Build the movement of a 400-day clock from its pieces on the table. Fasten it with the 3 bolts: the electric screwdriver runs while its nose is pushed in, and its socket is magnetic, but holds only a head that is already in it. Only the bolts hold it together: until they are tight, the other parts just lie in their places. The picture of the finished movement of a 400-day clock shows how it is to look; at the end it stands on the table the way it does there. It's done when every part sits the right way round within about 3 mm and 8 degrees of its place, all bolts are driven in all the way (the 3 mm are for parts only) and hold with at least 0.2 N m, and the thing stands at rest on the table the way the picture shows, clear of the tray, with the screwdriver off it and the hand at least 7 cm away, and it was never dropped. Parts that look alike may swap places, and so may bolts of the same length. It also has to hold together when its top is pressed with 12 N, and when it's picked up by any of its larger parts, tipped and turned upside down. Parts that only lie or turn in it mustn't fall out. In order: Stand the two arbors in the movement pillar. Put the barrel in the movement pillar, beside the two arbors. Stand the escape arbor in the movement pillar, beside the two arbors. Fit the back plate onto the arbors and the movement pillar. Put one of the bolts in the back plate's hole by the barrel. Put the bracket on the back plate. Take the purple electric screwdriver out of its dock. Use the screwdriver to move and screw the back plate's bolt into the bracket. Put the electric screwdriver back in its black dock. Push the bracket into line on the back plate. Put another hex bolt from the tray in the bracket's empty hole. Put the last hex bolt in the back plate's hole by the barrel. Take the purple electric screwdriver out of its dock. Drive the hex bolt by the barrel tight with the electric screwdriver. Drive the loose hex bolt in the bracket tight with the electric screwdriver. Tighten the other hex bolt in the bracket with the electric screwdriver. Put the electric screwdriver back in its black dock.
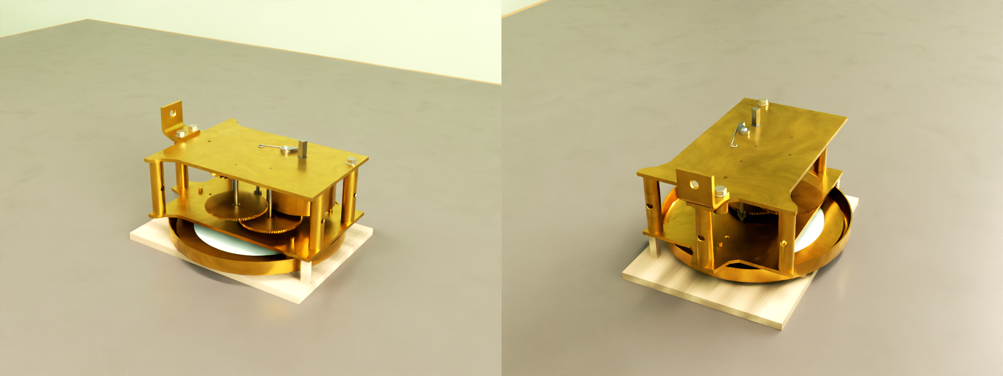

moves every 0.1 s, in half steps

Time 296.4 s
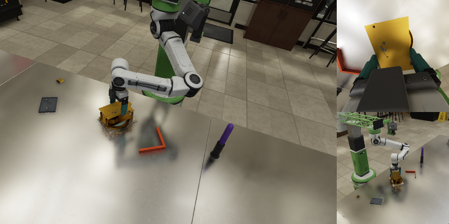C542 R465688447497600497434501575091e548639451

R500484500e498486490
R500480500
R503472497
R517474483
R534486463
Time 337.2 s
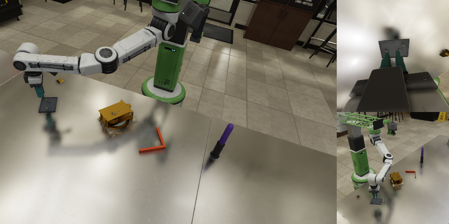C542 R367692458500600500470500595018e449629460

R502506510500562500505e504498495
R505506510500564500500
R505506510500564500500
R507506511500564500500
R505508512500564500500
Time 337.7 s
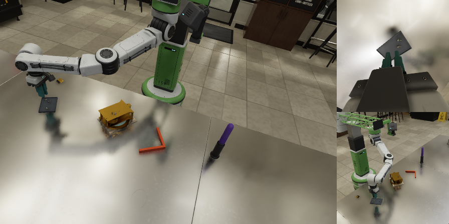C542 R368694460500600500527500596013e450630459

R505506510500564500500e504498498
R504506511500564500500
R504506511500564500500
R504510511500564500500
R505506510500564500500
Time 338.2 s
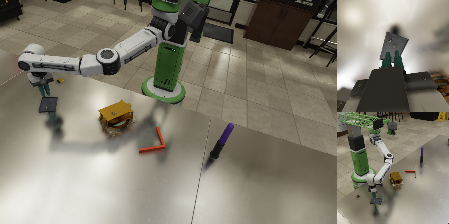C542 R369696463499600500576501565013e451630459

R505506510500564500500e504498495
R505506510500564500500
R504506511500564500500
R504508511501564498500
R507508511500564500500
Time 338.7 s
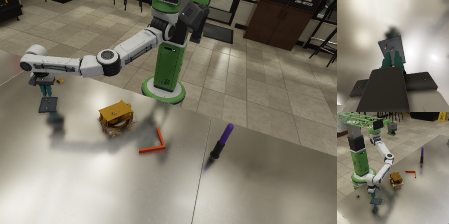C542 R370698465500600500599500512013e452631458

R507508511500564500500e505498497
R507506511500562500500
R504506511500560500500
R504512508500550500500
R503516505500538500500
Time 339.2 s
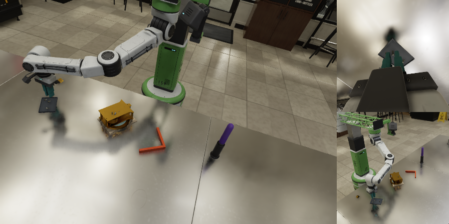C542 R371700468500600500591500458013e453631458

R500520500500522500500
R497518495
R497512495
hold
R500500500
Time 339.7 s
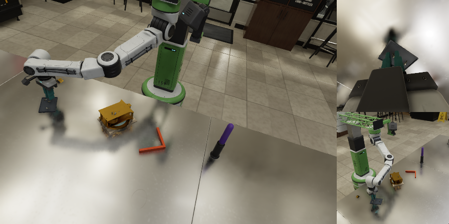C542 R371704467500600500586500450013e452633459

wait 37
R498498499
R497498495
R495500490502502501500
R493500489
R493500489500502500500
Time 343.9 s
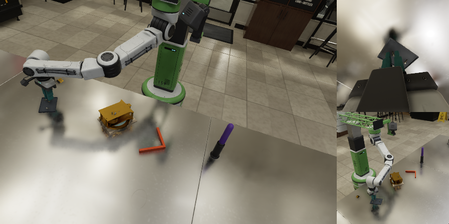C542 R370704466499600501586501449013e452633459

R494500492
R494502492500502500500
R492502491
R492502491
R493502489499502502500
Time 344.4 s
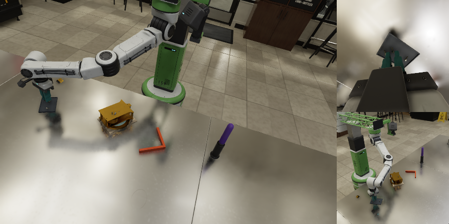C542 R368705463500600501585501448013e450633461

R495502490
R495506493
R497510497
R500512500
R500510500
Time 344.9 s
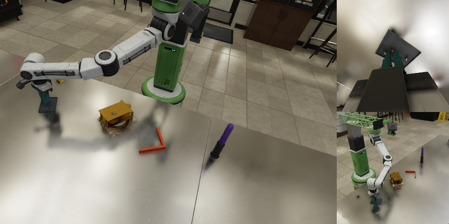C542 R367707462499600500585501447013e449634462

R500508500
R500506500
R500506500
R500506500
R500504500
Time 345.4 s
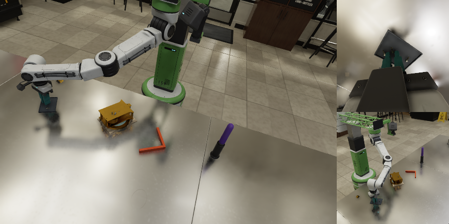C542 R367709462499600500585501447013e449635462

R500504500
R500504500
R500504500
hold
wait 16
R502500501
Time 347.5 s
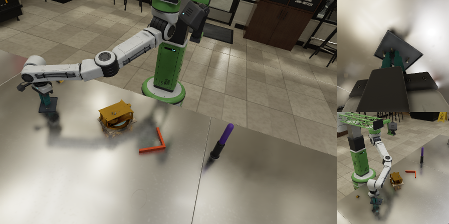C542 R367710462499600500585501447013e449635463

R503500503
Re501494496
hold
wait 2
R502502501500500500488
hold
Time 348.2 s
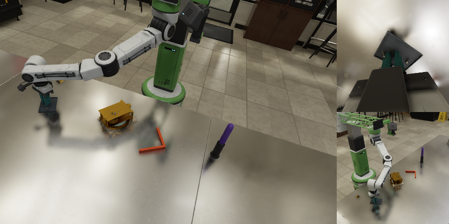C542 R367709462499600500585501447012e449635462

hold
hold
hold
hold
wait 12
R500500500
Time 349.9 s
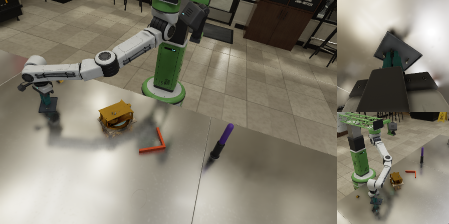C542 R368710462499600500585501447008e449635462

R499488502
R500474500
R508458496503488503500
R519452493506472505500
R527458489508456509500
